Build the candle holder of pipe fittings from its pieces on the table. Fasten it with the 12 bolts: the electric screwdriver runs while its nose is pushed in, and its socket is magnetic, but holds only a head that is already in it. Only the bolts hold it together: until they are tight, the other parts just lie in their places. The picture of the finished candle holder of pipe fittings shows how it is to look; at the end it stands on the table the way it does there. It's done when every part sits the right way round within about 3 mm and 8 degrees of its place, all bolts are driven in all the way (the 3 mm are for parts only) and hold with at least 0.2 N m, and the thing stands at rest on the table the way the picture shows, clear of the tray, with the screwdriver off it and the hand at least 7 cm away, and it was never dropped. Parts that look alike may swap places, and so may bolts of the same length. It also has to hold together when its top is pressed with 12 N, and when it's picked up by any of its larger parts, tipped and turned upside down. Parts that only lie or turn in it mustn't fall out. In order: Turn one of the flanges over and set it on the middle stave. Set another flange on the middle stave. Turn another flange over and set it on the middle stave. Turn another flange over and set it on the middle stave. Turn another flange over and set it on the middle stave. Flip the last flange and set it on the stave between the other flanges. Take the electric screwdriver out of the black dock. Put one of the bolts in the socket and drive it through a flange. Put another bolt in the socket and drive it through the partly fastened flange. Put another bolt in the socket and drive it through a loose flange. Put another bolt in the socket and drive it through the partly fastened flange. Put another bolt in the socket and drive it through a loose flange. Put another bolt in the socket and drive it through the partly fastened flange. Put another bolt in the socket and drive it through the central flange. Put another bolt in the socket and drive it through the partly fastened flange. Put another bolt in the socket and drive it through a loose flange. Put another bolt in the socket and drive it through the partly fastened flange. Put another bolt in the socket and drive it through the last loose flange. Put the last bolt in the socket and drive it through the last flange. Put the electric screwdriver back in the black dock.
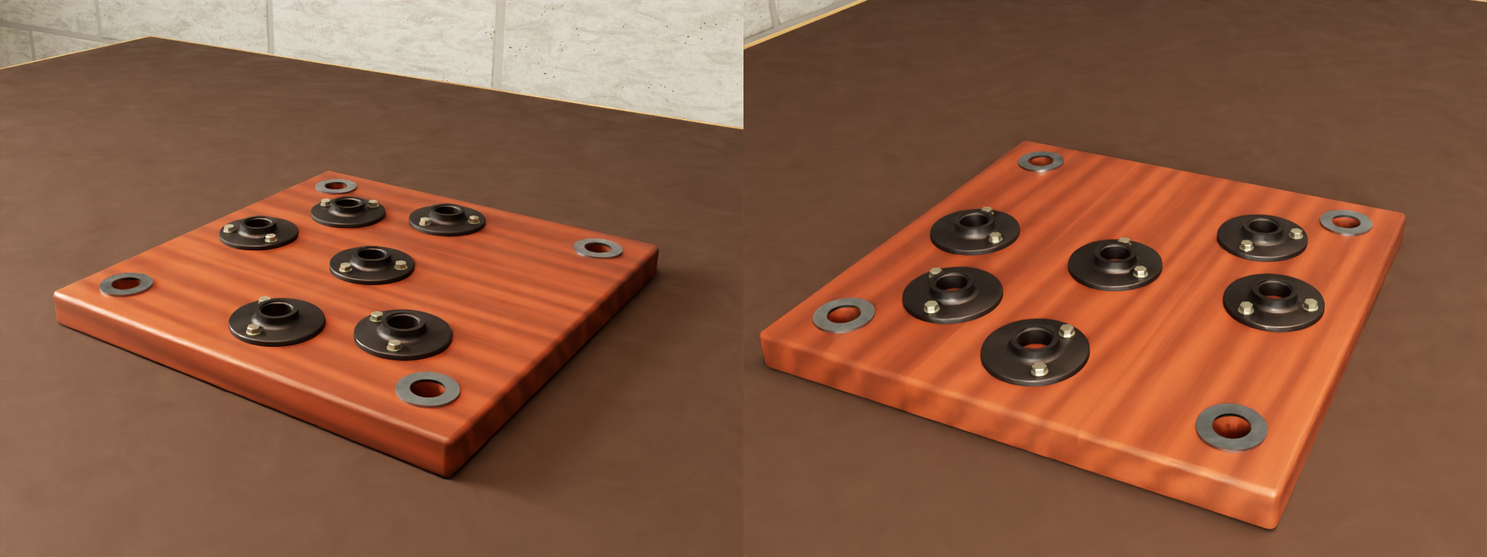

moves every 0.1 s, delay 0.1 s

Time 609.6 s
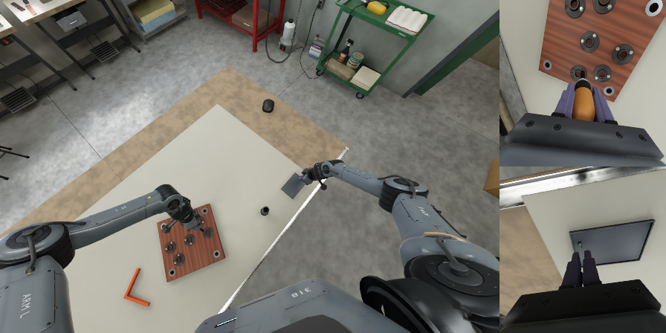C569 R581752325483598514436500423009e613626272 L436718256504597477451522584031e391600239

hold
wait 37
R500501500
R499504500 L499502497
R499507500 L497505494
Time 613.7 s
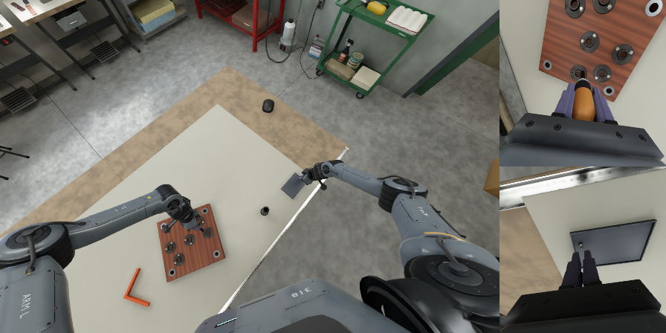C568 R582752326484598514435500424009e612626272 L436718256504597477451522584031e391600239

R499509500 L497506494
R499509500 L499504499
R499506501 L500502501
R499504501 L501502501
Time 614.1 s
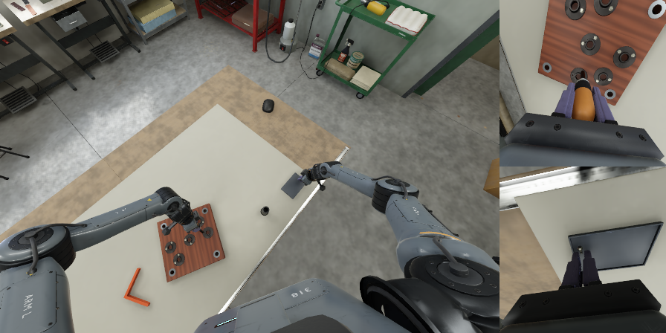C569 R581756326484598514435500424009e609628273 L435721254504597477451522584031e391602238

hold
L500502501
R500501499 L500501501501500500500
L501501500503500500500
